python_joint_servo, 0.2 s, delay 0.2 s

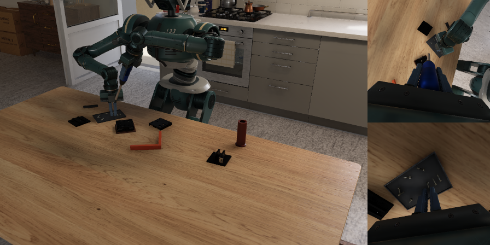R joints 60 42 -83 118 -116 89 -148, 358 -136 786, 0 0 -100, -69 73 0, 8. L joints 102 36 -89 107 -68 69 -11, 419 19 1035, 0 -47 -88, -99 -14 8, 35. Torso joints 353. Base. Camera 1525 1064 1551, -74 -49 -45, -55 83 0
right.servo_j([1.046, 0.732, -1.442, 2.063, -2.019, 1.551, -2.589])
right.gripper.move(0.008)
left.servo_j([1.789, 0.622, -1.545, 1.861, -1.193, 1.205, -0.185])
left.gripper.move(0.035)
torso.move(0.353)
base.move(0.000, 0.000, 0.000)

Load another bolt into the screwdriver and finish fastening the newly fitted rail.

right.servo_j([1.030, 0.749, -1.450, 2.071, -2.036, 1.537, -2.576])
right.gripper.move(0.009)
left.servo_j([1.789, 0.623, -1.544, 1.862, -1.192, 1.205, -0.186])
left.gripper.move(0.000)
